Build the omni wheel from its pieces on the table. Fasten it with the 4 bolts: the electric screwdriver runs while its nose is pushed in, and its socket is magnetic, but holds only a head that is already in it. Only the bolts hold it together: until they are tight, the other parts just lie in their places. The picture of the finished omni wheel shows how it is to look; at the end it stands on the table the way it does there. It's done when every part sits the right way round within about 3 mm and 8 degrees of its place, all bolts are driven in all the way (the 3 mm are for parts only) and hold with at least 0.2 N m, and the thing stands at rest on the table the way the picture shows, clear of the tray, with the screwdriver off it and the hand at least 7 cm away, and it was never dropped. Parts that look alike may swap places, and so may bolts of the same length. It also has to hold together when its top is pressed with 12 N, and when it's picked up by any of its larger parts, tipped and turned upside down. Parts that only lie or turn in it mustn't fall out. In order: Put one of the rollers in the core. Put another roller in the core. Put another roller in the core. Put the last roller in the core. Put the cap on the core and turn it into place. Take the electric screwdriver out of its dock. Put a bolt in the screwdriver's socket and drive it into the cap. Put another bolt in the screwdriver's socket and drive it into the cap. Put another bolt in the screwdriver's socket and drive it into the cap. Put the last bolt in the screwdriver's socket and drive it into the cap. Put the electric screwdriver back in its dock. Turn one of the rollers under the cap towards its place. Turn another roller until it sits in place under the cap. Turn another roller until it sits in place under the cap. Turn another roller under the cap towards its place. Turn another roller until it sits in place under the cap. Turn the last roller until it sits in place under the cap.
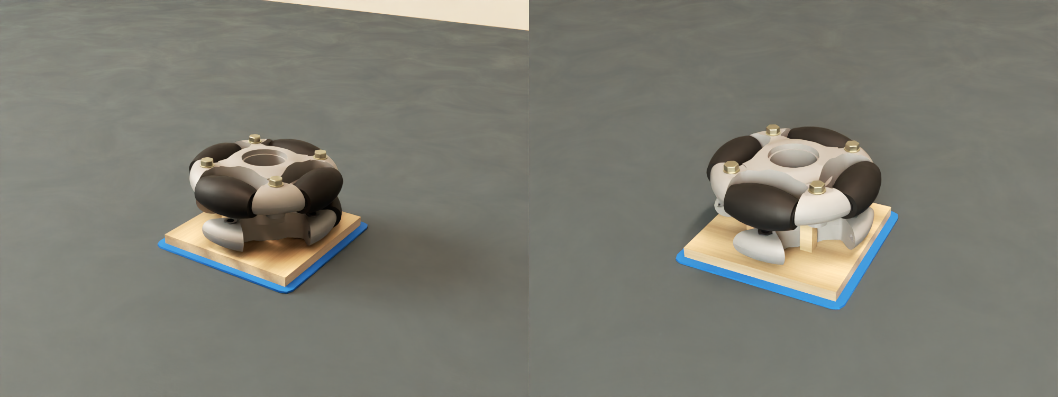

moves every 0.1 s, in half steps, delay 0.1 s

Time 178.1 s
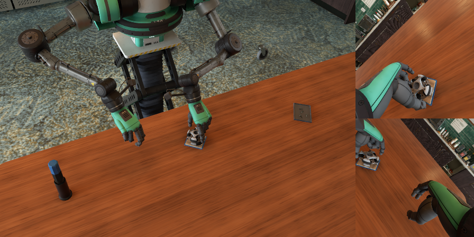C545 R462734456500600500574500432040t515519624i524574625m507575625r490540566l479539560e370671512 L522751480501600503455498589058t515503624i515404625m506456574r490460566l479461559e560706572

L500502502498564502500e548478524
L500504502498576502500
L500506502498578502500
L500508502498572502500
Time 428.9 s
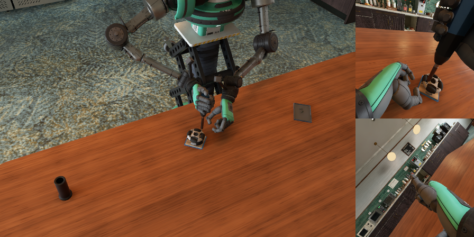C545 R542707480589494456455490411000t565595580i522546578m505544576r489541574l471552577e440683549 L537753488435571473462499592013t518473606i518433608m506456574r490460566l479461560e608715594

hold
hold
hold
hold
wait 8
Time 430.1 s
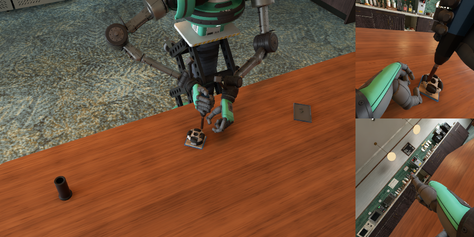C545 R542707480589494456455490411000t565595580i522546578m505544576r489541574l471552577e440683549 L537753488435571473462499592013t518473606i518433608m506456574r490460566l479461560e608715594

hold
hold
hold
hold
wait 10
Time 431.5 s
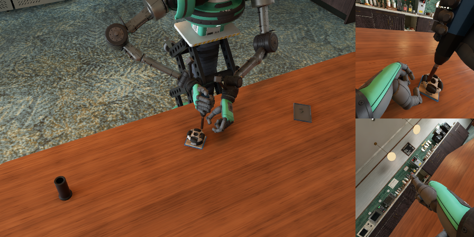C545 R542707480589494456455490411000t565595580i522546578m505544576r489541574l471552577e440683549 L537753488435571473462499592013t518473606i518433608m506456574r490460566l479461560e608715594

hold
hold
hold
hold
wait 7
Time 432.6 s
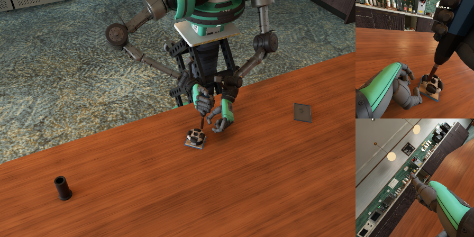C545 R542707480589494456455490411000t565595580i522546578m505544576r489541574l471552577e440683549 L537753488435571473462499592013t518473606i518433608m506456574r490460566l479461560e608715594

hold
hold
hold
hold
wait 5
